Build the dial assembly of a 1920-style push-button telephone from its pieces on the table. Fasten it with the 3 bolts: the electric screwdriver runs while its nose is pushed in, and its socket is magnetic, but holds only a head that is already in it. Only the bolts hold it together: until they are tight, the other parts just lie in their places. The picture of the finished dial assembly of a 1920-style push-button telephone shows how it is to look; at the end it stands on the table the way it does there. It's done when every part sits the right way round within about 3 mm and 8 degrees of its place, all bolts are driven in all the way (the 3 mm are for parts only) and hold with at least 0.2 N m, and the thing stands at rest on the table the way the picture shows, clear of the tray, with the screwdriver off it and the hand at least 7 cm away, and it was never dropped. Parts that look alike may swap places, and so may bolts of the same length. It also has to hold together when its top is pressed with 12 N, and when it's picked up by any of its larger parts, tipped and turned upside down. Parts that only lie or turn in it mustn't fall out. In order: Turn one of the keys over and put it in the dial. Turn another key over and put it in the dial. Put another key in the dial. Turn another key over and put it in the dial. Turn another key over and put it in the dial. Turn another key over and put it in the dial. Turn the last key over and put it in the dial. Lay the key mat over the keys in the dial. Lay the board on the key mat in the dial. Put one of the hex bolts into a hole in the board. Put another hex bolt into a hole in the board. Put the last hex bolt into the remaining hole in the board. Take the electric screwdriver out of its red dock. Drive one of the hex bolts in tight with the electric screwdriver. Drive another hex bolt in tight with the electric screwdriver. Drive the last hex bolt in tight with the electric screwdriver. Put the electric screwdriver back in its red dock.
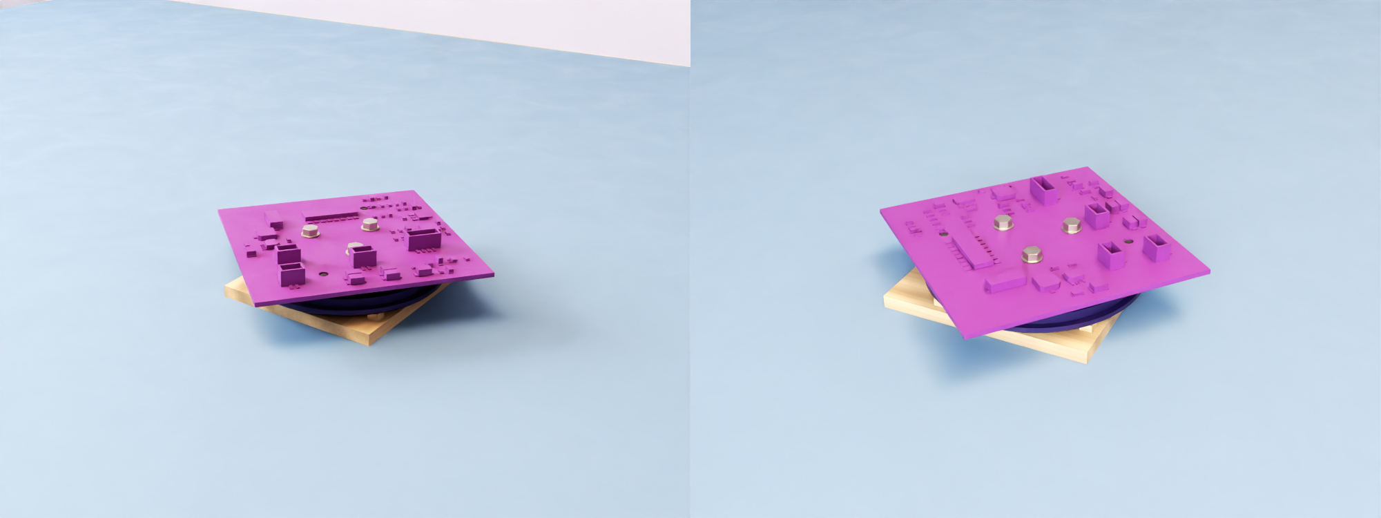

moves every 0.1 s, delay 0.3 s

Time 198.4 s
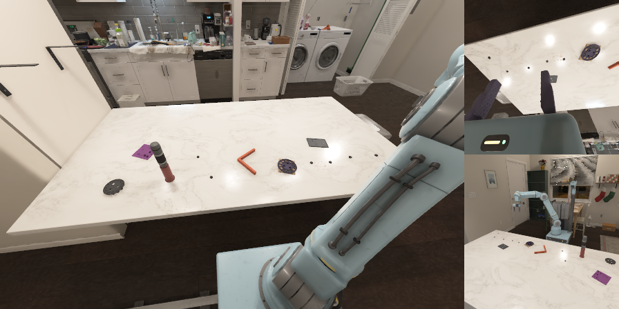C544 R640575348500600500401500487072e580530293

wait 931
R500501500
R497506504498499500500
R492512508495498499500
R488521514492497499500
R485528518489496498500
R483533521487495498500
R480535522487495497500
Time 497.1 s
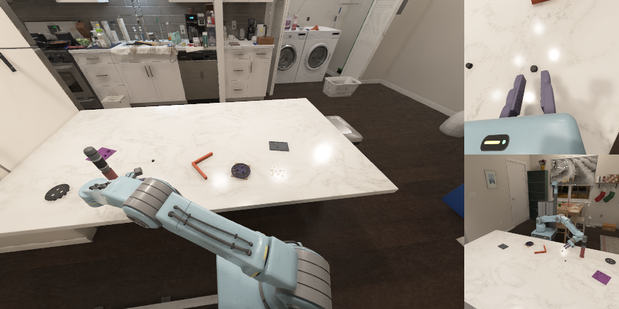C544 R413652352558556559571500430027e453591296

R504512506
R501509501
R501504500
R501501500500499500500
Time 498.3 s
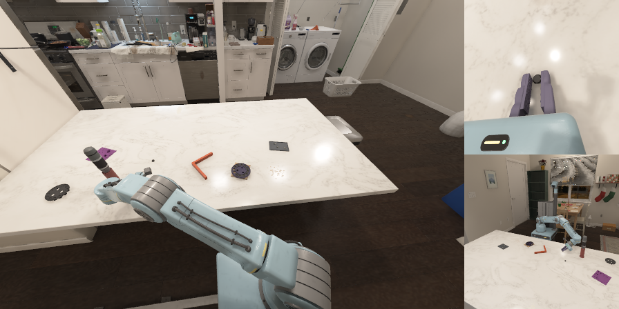C544 R416659358558556560572500430016e454594299

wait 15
R501495501e503495504
R502483502499500501500
R510477508497500504500
R522483514492500508500
R533491521489500511500
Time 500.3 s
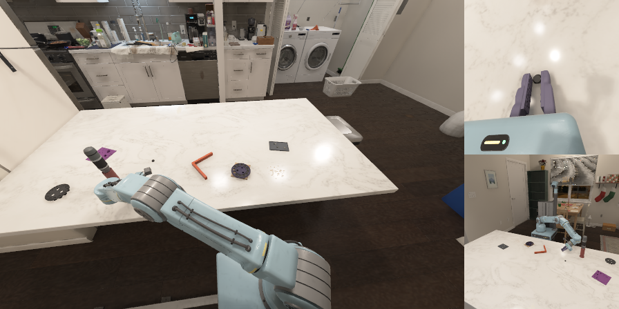C544 R417658358558556560572500431015e455591300

R537497522487500513500
R537502522487500513500
R537503524487500513500
R536503523486500513500
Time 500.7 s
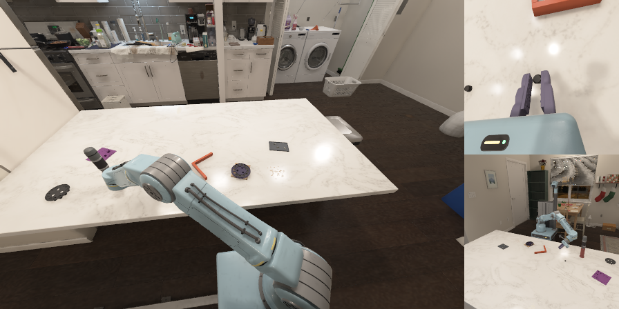C544 R427652365550570552572500431015e469574311

R536502522486500513500
R537502523487500514500
R536502524487500514500e552493530
R536501524487500513500
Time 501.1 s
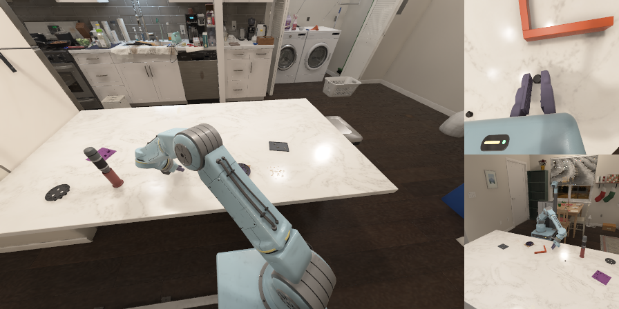C544 R443653375534587535572500431015e488564325

R536501523486499513500
R536500523486499513500
R538500524486500513500
R537500523487500513500
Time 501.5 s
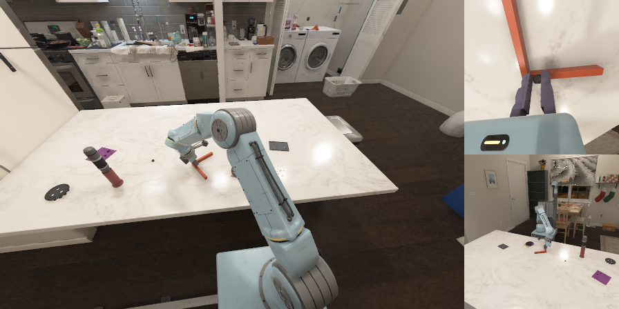C544 R459653386516597517573500431015e510561337

R538500523487500513500
R537500522486500513490
R536499523486500513500
R537499523487500513500
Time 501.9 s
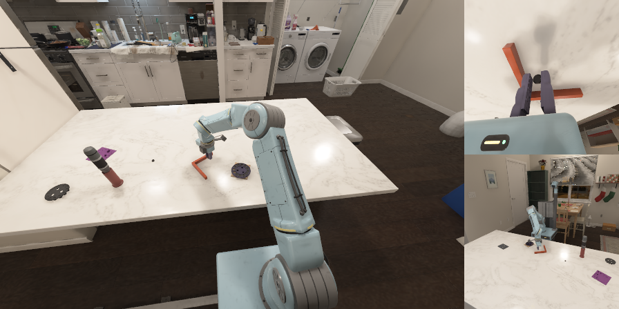C544 R475653396496600497573500432015e531566347

R537499523487500513500
R537499522486500512500
R535500520486499512500
R528505516489499510500
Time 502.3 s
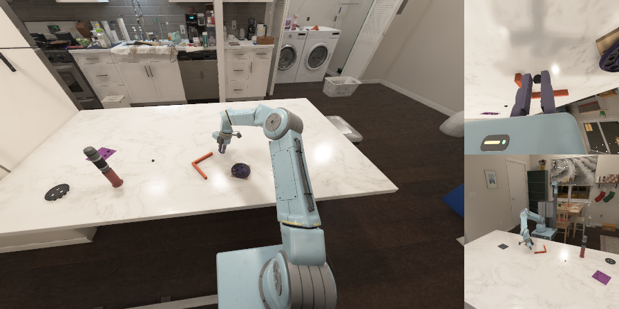C544 R491652406477594476573501432015e546578355

R517513510494500505500
R508517505497500502500
R503517501
R500512500500500500514
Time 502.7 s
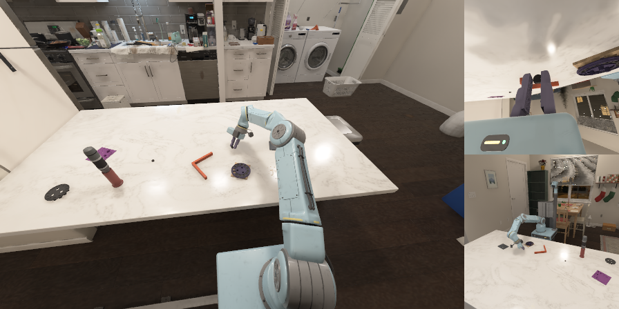C544 R504653415463584460574501432015e551593360

R499505500500500500508
hold
hold
R499496499502500498500
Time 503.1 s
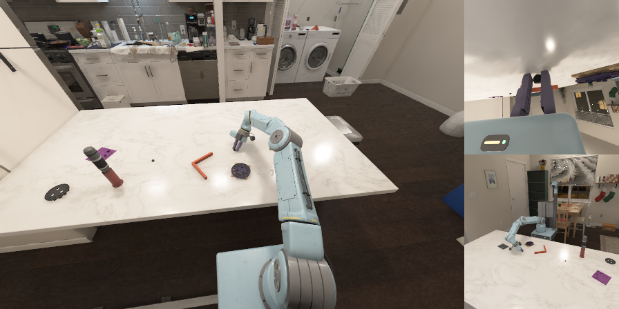C544 R506659415462583459574500432019e551597361

R498488498504500497500
R499486497506499494500
R501494499510499491500
R501499500512499489500
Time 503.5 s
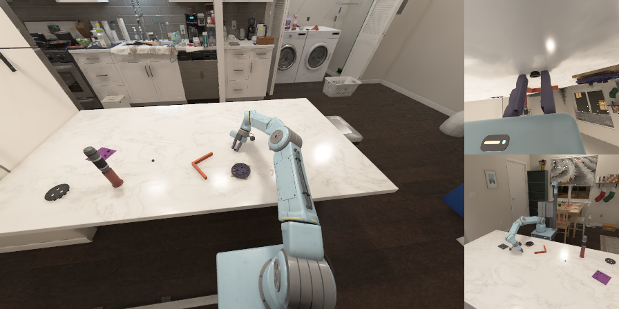C544 R505658415463584460574500432023e551594360

R502499500513499488500
R502500500513499488500e497475490
R502499500513499488500
R502500500513499488500
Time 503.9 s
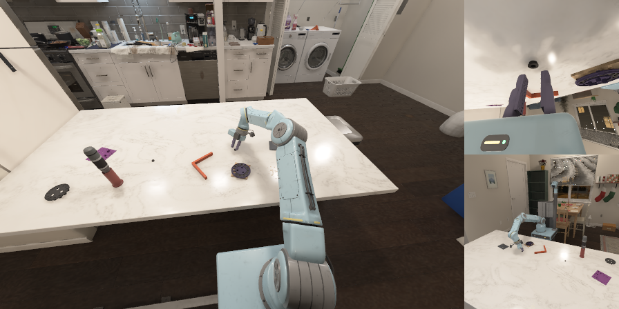C544 R506655415476593473575500433023e550582357

R501499500514499488500
R502499500513499488500
R502498500513499488500
R501498500514499488500
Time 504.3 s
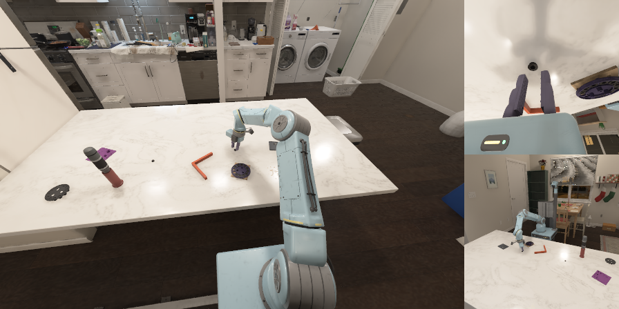C544 R507656414494600493576500435023e547572352

R501498500514499488500
R501498500513499489500
R502498500513499489500
R502497500513499489500
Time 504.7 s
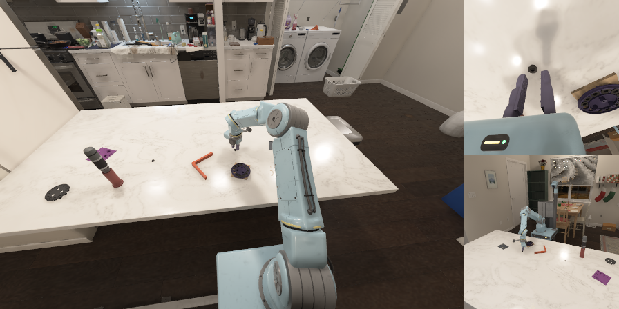C544 R507655415512598514577500436023e539564347

R501497499512499489500
R501498500510500491500
R500499500507500494500
hold
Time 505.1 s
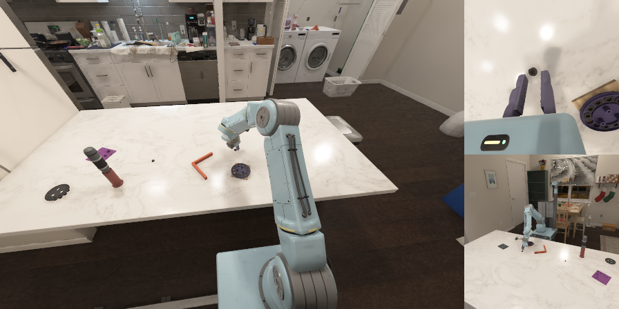C544 R508654415527590533577500437023e529559342

R501499500501500499500
R500500500
hold
hold
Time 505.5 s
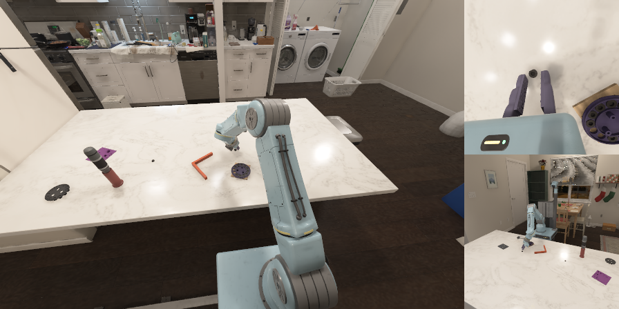C544 R508653415533585541577500437023e525558340

hold
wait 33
R500500501500498500500
R500502503500494500500
R500504505500490500500
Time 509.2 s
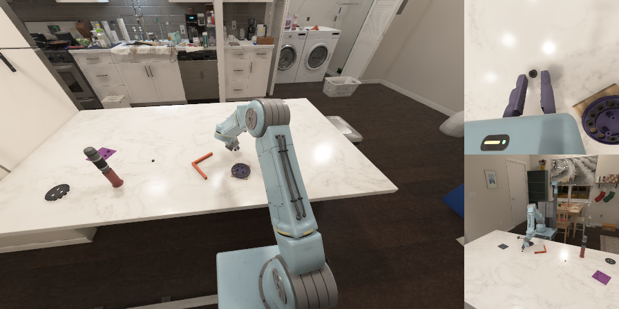C544 R508653414533585541577500437023e525558340

R499507507500487500500
R499508507500488500500
R500510505500492500500e506506505
R500510503500496500500
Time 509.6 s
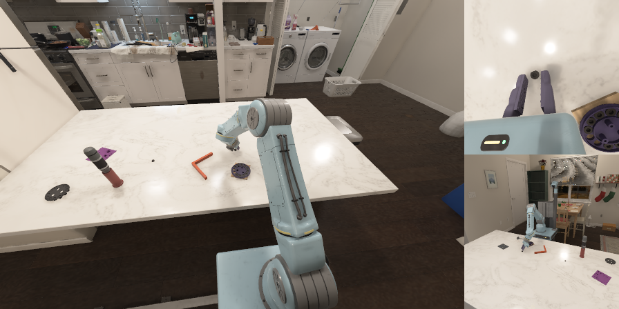C544 R508655417527585545586500448023e527559341

R500507501
hold
hold
R500500500500500500488
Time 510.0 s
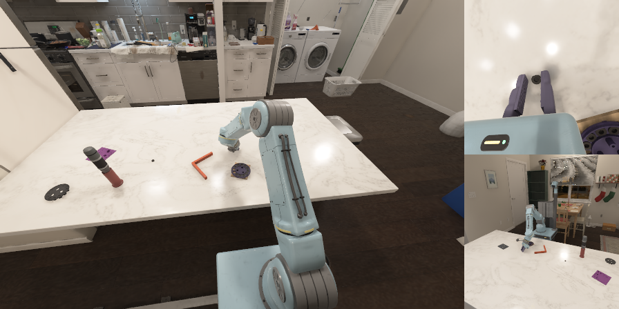C544 R508659418524585547589500455023e528560343

hold
hold
hold
R500500500500500500493
R500500500500500500493
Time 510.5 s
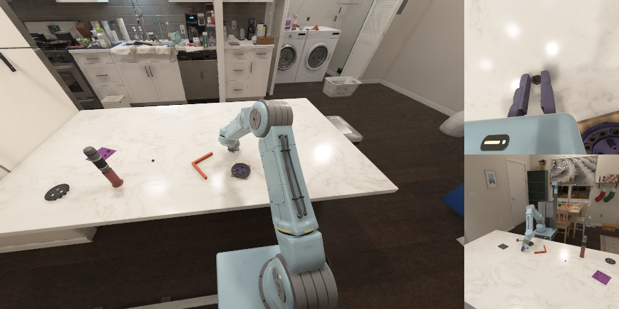C544 R508659418524585547589500455016e528560343

hold
hold
hold
hold
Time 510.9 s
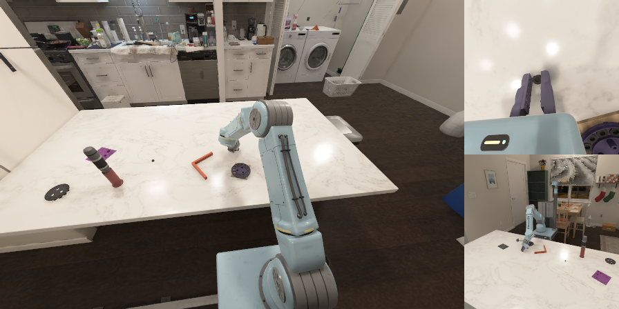C544 R508659418524585547589500455015e528560343

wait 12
R500492500
R500481498
R500475490500505500500
R499477480500510500500
R498485471500514500500
R499493467500516500500
